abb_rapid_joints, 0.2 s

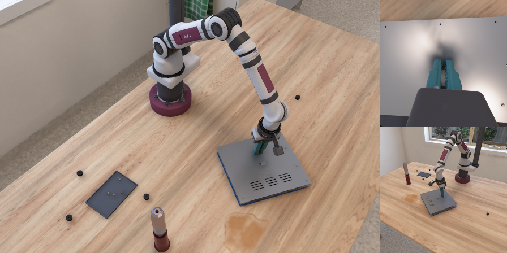R joints 6 46 91 -9 57 -163, 421 -25 49, -10 9 -99, 67 74 0, 6. Camera 638 -694 986, -39 50 -77, 78 62 1
MoveAbsJ [5.9,46.2,91.3,-9.5,57.4,-163.2], vmax, fine, tool0;
g_MoveTo 6.1;

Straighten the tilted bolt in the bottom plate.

MoveAbsJ [7.7,48.3,87.3,-7.9,63.2,-162.8], vmax, fine, tool0;
g_MoveTo 0.1;
